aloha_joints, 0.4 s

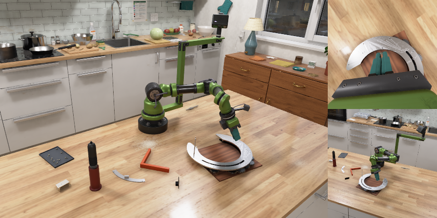R joints -63 86 -101 105 61 133 29, 454 159 104, 21 39 -90, 90 -43 3, 6. Camera 1101 -796 747, -71 56 -42, 61 79 3
[-1.095, 1.501, -1.765, 1.829, 1.059, 2.324, 0.500, 0.06]

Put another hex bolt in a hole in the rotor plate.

[-1.071, 1.579, -1.664, 1.819, 1.247, 2.298, 0.434, 0.00]
